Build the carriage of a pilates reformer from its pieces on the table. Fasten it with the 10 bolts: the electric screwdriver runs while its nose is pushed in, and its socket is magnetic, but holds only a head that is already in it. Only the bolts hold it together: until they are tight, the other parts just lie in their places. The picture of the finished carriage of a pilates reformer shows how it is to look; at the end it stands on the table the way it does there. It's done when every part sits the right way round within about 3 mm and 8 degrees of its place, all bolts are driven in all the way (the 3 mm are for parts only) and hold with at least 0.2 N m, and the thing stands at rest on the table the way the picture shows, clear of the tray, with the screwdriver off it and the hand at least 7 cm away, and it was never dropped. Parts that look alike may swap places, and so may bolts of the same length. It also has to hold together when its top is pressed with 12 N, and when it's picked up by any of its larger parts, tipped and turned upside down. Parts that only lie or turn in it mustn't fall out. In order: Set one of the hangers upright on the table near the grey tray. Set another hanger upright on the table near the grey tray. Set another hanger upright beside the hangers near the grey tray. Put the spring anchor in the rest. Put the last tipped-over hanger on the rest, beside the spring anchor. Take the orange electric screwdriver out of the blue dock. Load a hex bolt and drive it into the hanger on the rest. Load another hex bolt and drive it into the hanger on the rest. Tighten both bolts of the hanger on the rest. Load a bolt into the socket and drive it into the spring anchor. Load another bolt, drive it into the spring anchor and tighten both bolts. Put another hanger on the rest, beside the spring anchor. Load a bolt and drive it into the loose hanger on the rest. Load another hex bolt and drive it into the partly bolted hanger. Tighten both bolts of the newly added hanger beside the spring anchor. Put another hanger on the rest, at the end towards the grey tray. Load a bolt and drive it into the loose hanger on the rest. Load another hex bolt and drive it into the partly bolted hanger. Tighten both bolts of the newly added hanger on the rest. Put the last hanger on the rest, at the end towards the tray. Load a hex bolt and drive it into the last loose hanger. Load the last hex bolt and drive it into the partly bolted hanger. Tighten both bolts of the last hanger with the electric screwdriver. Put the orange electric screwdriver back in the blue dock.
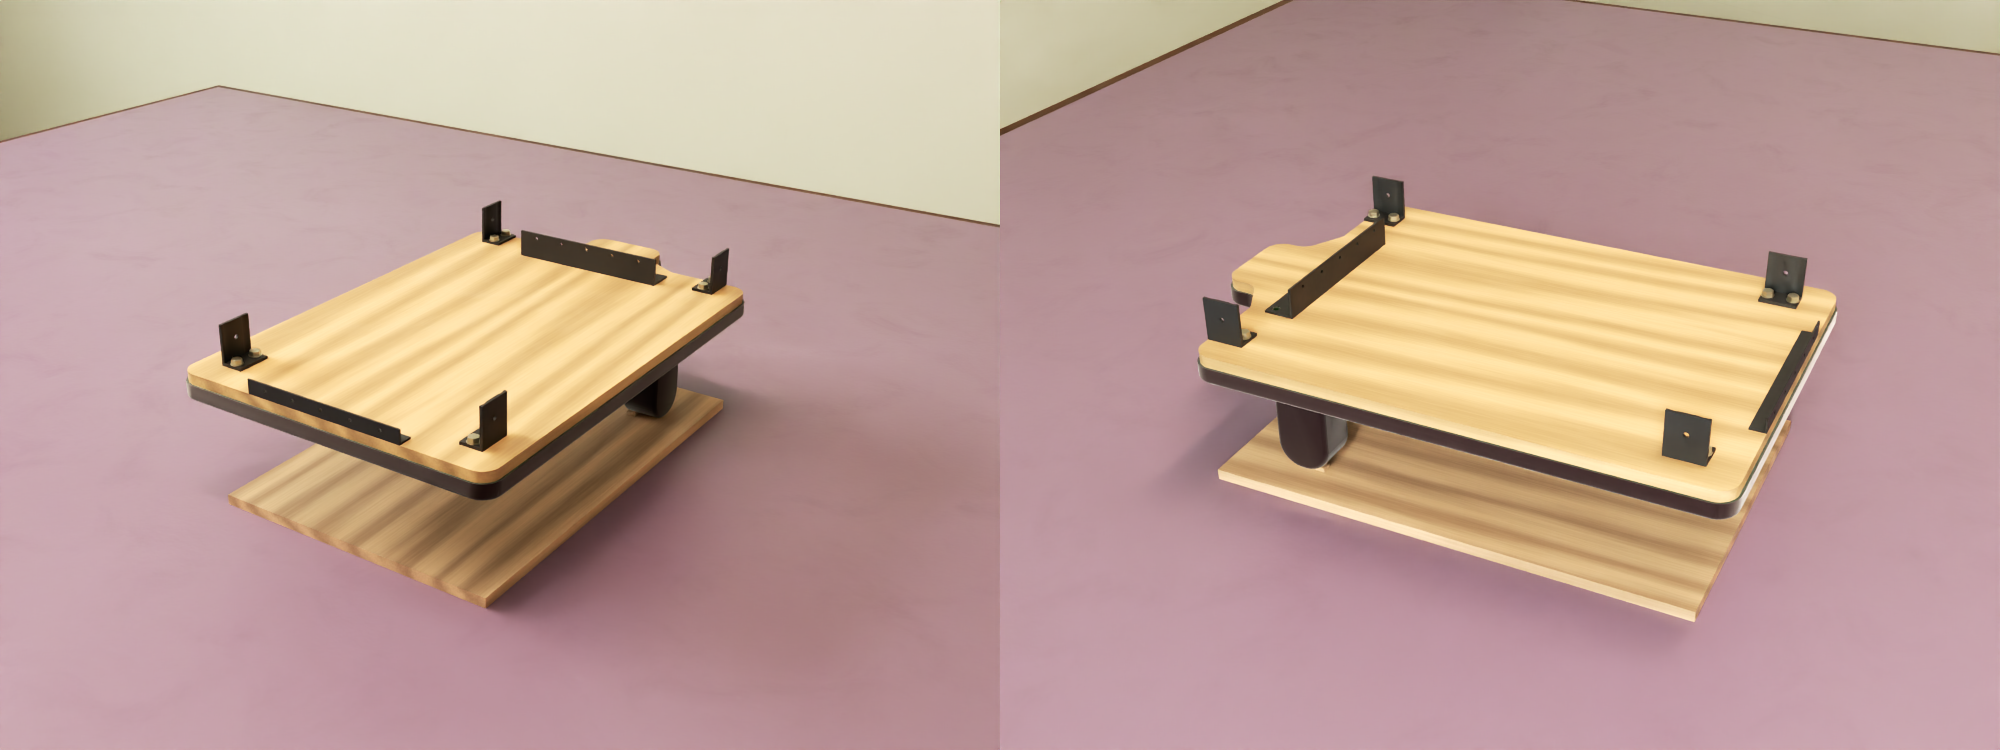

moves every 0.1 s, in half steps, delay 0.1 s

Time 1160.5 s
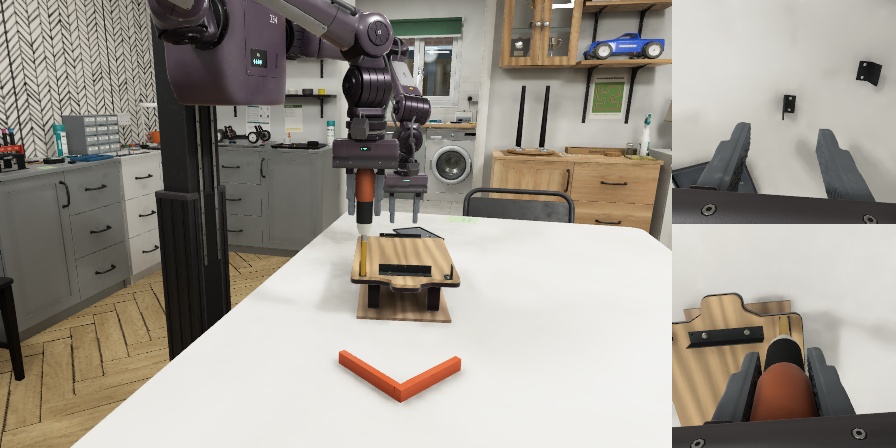C514 R513548459500600500400500509034e449445440 L546578564500600500400500501050e538467625

R498518500
R496504500
R496494500
R496494500
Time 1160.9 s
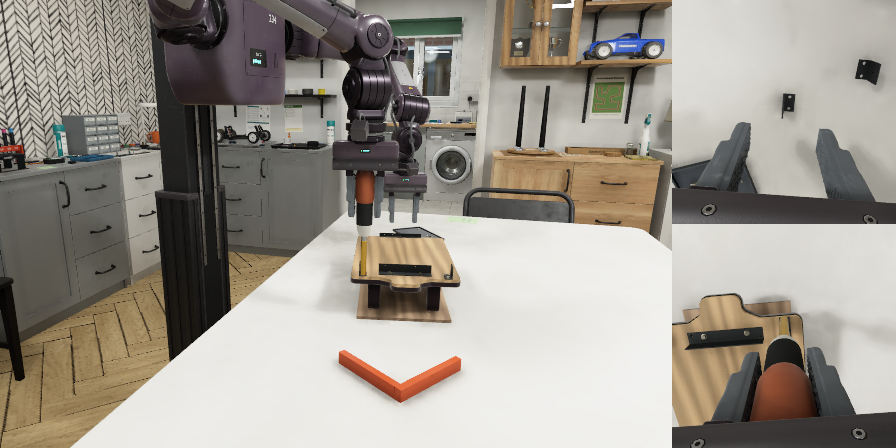C514 R513548459500600500400500509034e449445440 L546578564500600500400500501050e538467625

R496496500
hold
R496500502
R496512502
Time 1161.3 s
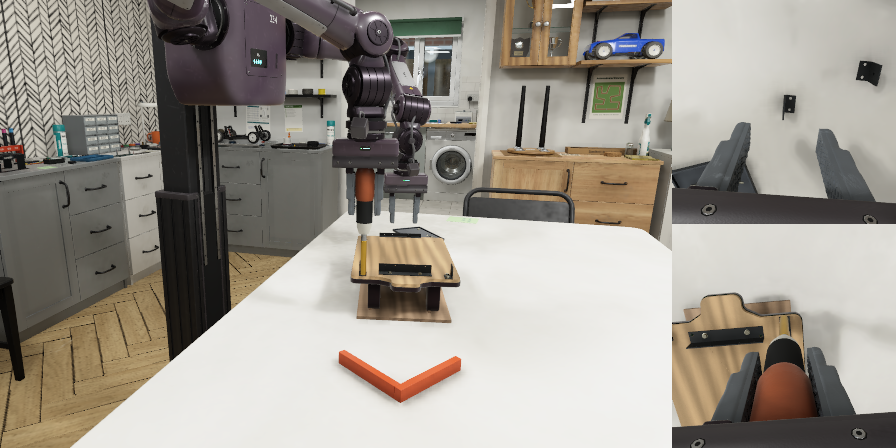C514 R513548459500600500400500509034e449445440 L546578564500600500400500501050e538467625

R496518502
R498506500
R498492500
R498492500
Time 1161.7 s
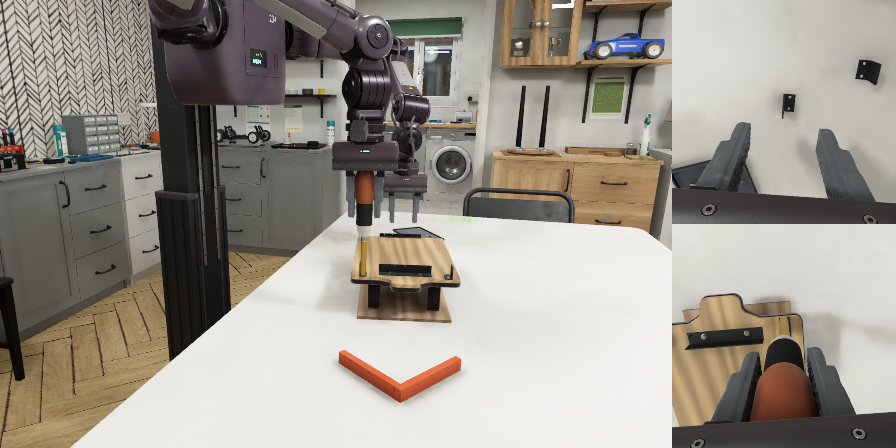C514 R513549459500600499400500509034e449446440 L546578564500600500400500501050e538467625

R498494500
hold
hold
hold
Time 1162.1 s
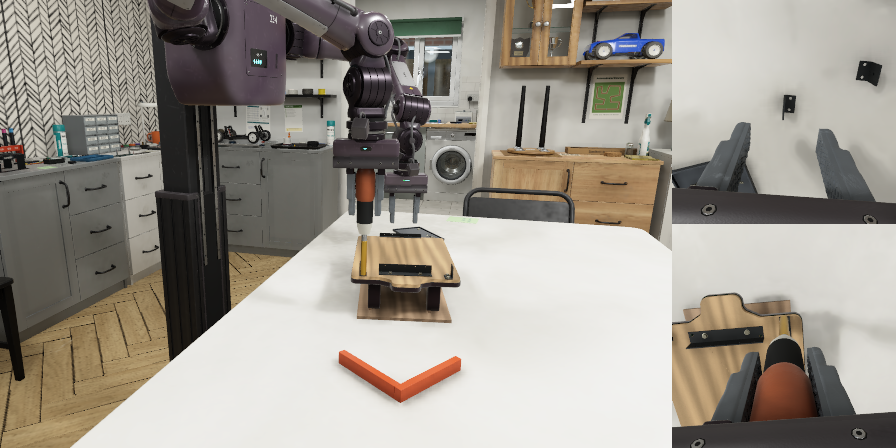C514 R513548459500600500400500509034e449445440 L546578564500600500400500502050e538467625

hold
hold
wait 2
R496508502
R496520502
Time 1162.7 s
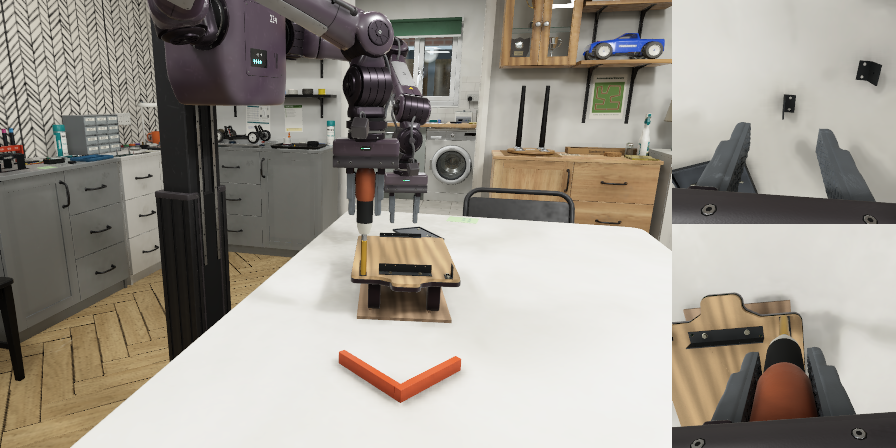C514 R513548459500600500400500509034e449446440 L546578564500600500400500501050e538466625

hold
R496504500
R496496500
R496494500
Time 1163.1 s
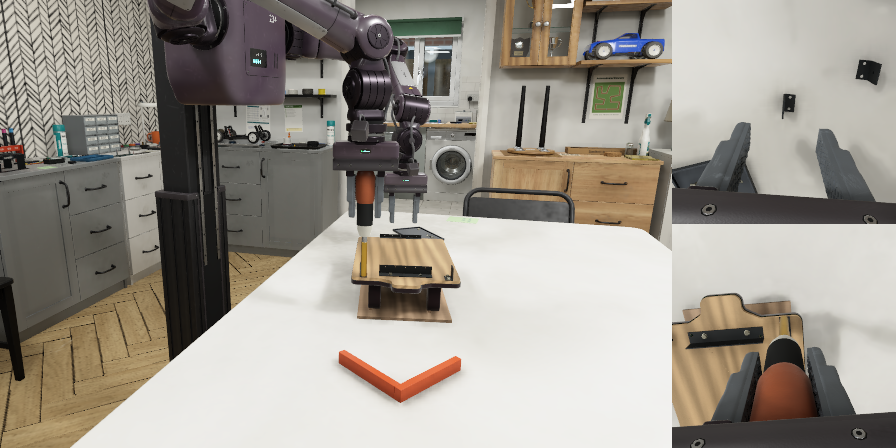C514 R513549459500600500400500509034e449446440 L546578564500600500400500501050e538467625

R496492500
R496490500
hold
hold
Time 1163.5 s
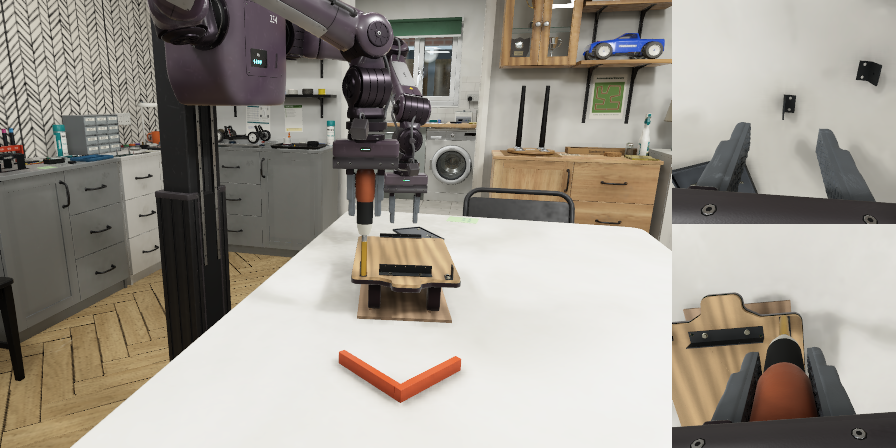C514 R513548459500600500400500509034e449446440 L546578564500600500400500501050e538467625

R496494502
hold
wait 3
R496504500
R498516500e518504508
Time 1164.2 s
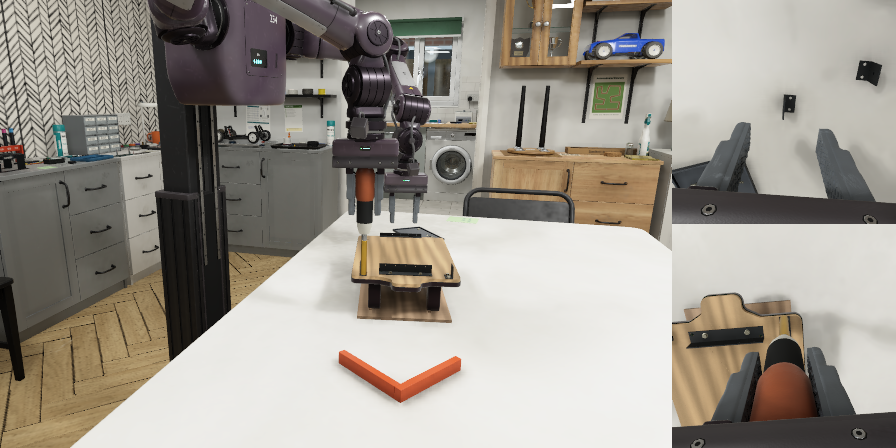C514 R513548459500600500400500509034e449446440 L546578564500600500400500501050e538466625

R498520500
R498508498
R496500498
R496494498
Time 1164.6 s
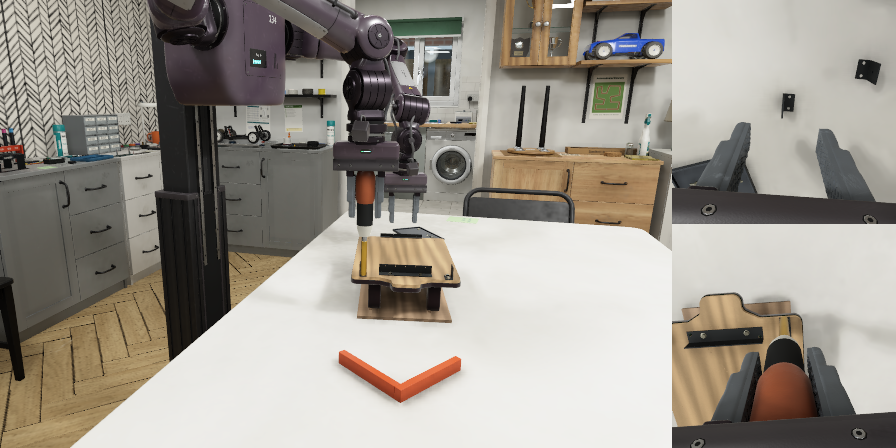C514 R513549459500600500400500508034e450446440 L546578564500600500400500501050e538467625

R496494498
R494492500
R494492500
hold
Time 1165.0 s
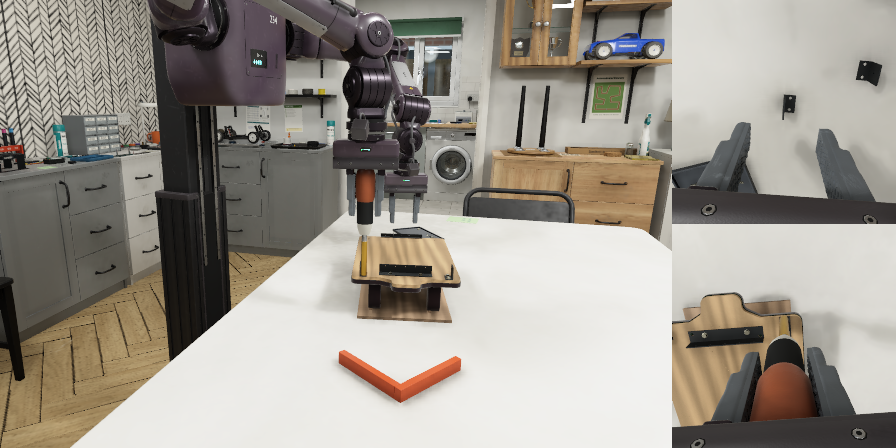C514 R513548459501600500400501509034e448445440 L546578564500600500400500501050e538467625

hold
hold
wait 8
R496494500
R496492500498492502500
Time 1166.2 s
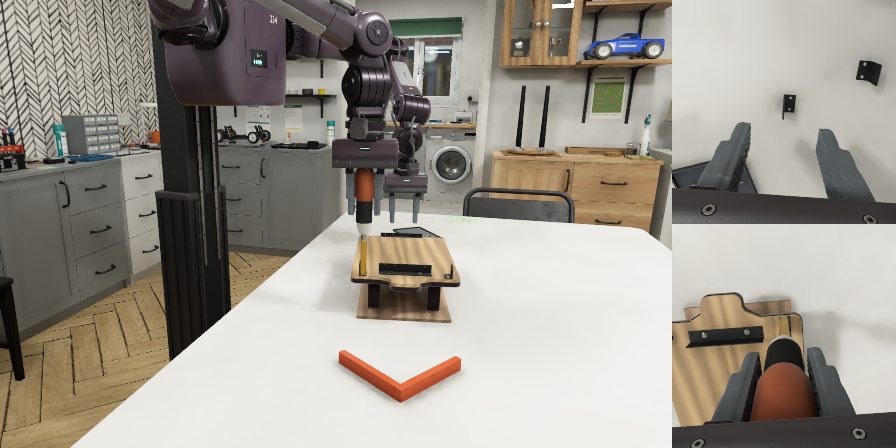C514 R513548459500600500400500509034e448445440 L546578564500600500400500501050e538467625

R498490500498480502500
R498488500
R498488502500508500500
R498492502500518500500
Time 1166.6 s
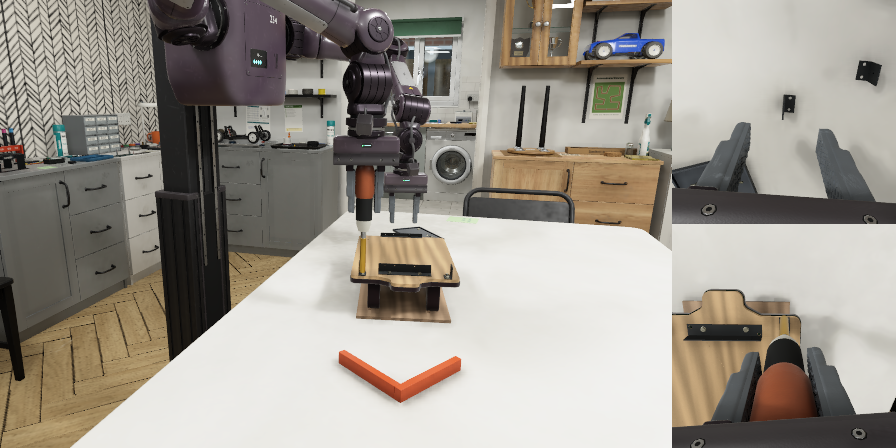C514 R513547458499600499400499501034e449444440 L546578564500600500400500502050e538467625

R498496502500512500500
R498498504
R498498506
R500498510
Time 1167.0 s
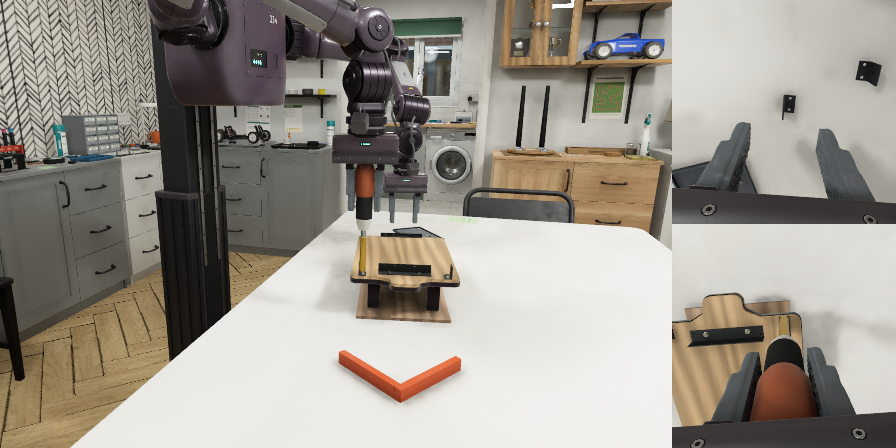C514 R513546459499600500400499509034e449445440 L546578564500600500400500502050e538467625

R500498516
R502496518
R502496516
R500496512
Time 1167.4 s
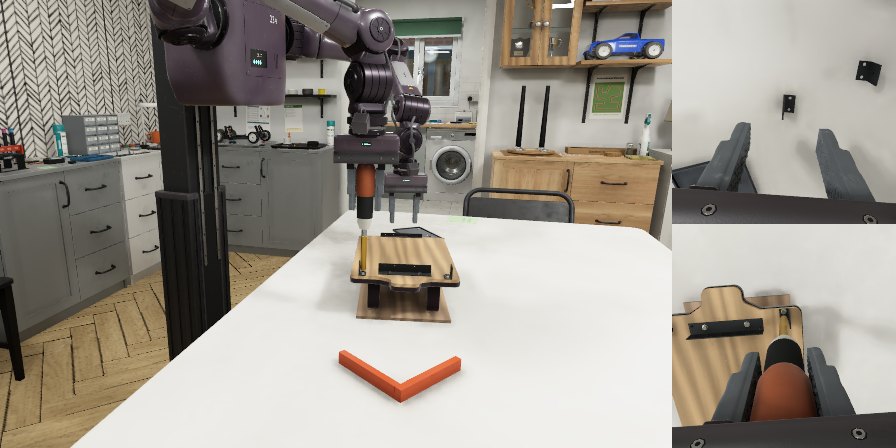C514 R514547462499600500400499509034e450445441 L546578564500600500400500501050e538467625

hold
hold
R498496502
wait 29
R496498502
hold
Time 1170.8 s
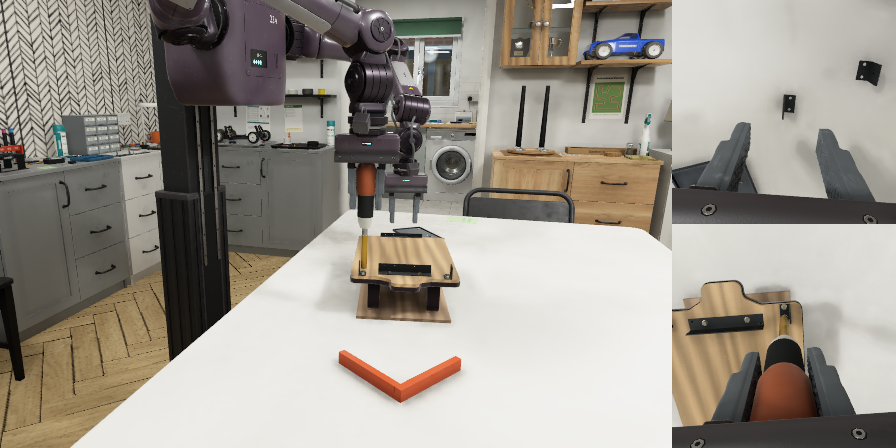C514 R514546462499600500400499509034e450445441 L546578564500600500400500501050e538467625

R496498500
hold
hold
hold
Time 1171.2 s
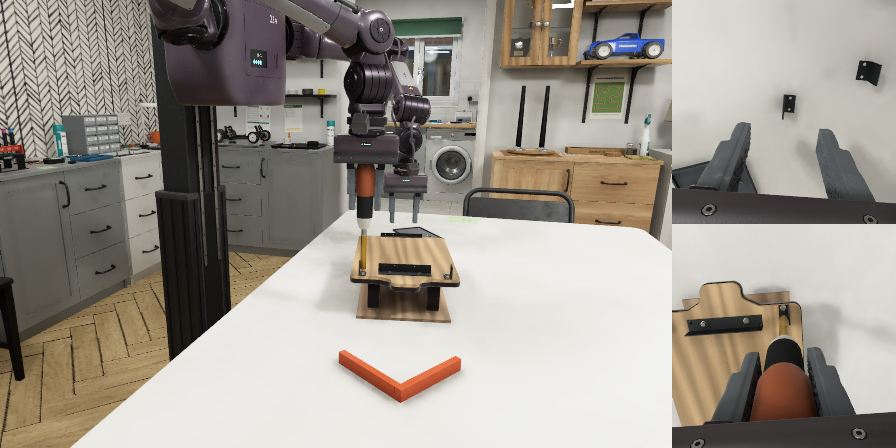C514 R513547462499600500400499509034e450445441 L546578564500600500400500501050e538467625

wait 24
R498498502
R498500502
R498506502
R496514502e510504504
R496514502
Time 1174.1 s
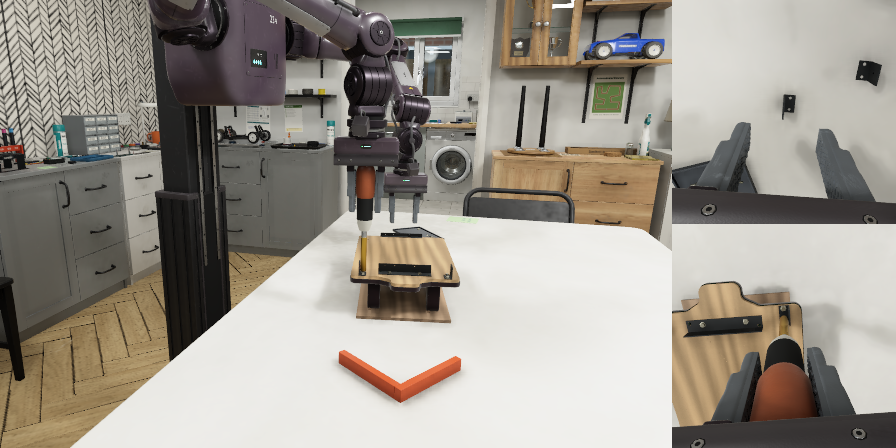C514 R513549462499600499400499509034e451445441 L546578564500600500400500501050e538467625

R498504502
R498500502
R496498500
R496496500
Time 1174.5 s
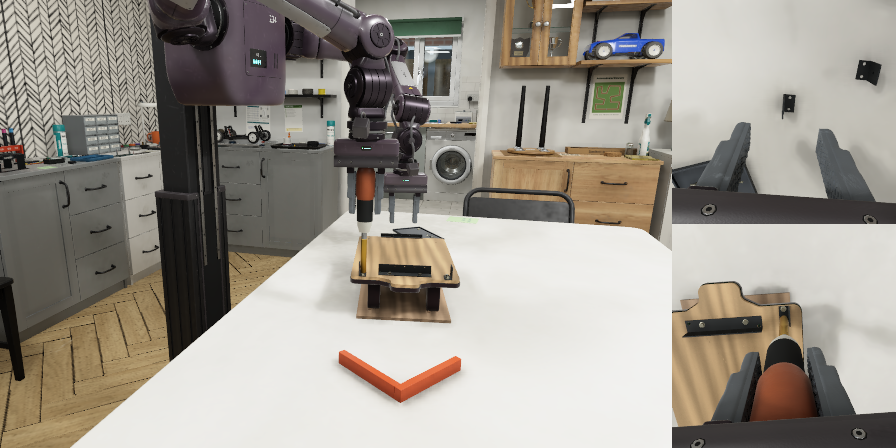C514 R513549462499600499400499509034e451445441 L546578564500600500400500501050e538467625

R496494502
hold
hold
R498496502500500500500
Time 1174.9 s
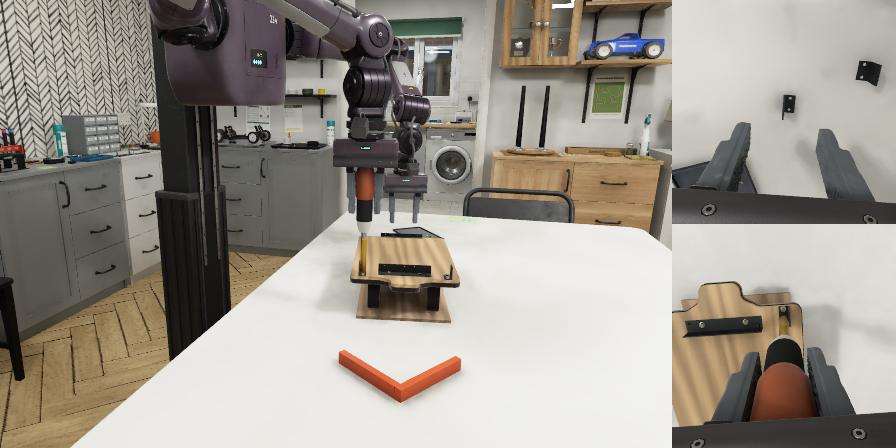C514 R513548462500600499400500509034e450445441 L546578564500600500400500501050e538467625

R498496502
hold
hold
hold
